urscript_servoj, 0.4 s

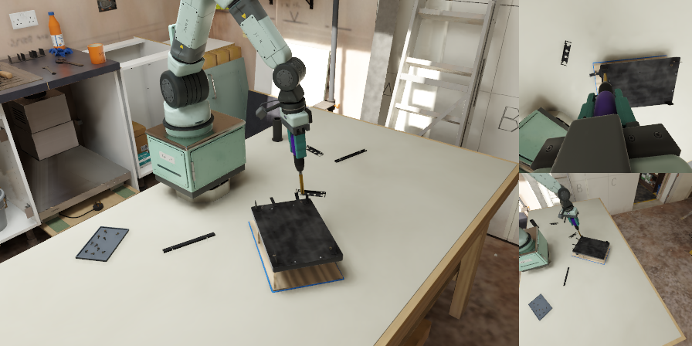R joints 10 19 22 127 -9 30 -40, 381 44 249, 9 6 -99, 86 -51 5, 35. Camera 1074 -874 838, -59 64 -50, 75 66 -3
servoj([0.1728, 0.3401, 0.3893, 2.2152, -0.1646, 0.5180, -0.6949])
rq_move(161)

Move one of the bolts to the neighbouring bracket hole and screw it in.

servoj([0.1083, 0.4118, 0.3640, 2.0424, -0.1996, 0.7206, -0.6447])
rq_move(188)
